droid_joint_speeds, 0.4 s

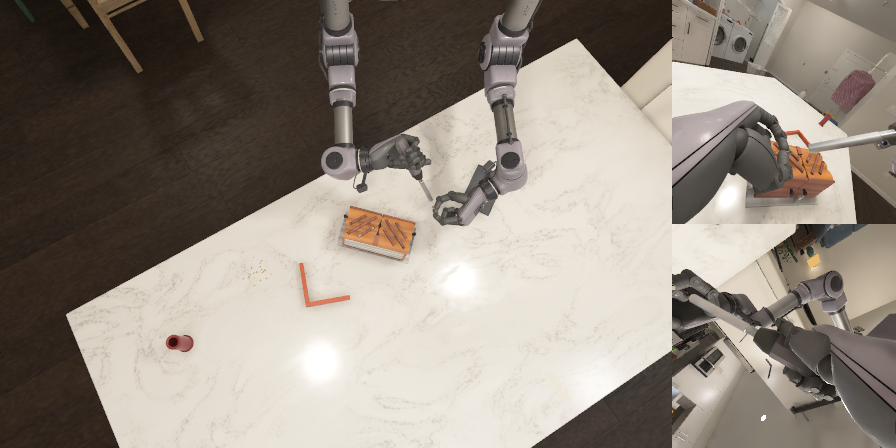R joints -5 -5 84 -78 92 -30, 388 3 373, 59 70 40, -74 66 -7, 0, tips 63 97 78, 20 34 77, 5 29 63, -10 29 60, -27 40 71. L joints -3 0 94 67 -63 -3, 432 47 194, -16 -90 -41, -98 17 2, 0, tips 16 -41 107, 21 -53 108, 5 -44 68, -12 -41 60, -27 -39 54. Torso joints 630. Base. Camera 820 -215 1358, -29 0 -96, 2 100 0

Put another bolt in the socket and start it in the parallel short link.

[0.00, -0.07, -0.03, -0.16, -0.08, -0.06, 1.00, 0.000, 0.000, 0.000, 0.000, 0.000, 0.000, 0.000, 0.000, 0.000, 0.000, 0.000, 0.000, 0.000, 0.000, 0.000, 0.00, 0.00, 0.01, 0.00, -0.03, 0.00, 1.00, 0.000, 0.000, 0.000, 0.000, 0.000, 0.000, 0.000, 0.000, 0.000, 0.000, 0.000, 0.000, 0.000, 0.000, 0.000, 0.000, 0.000, 0.000, 0.000]
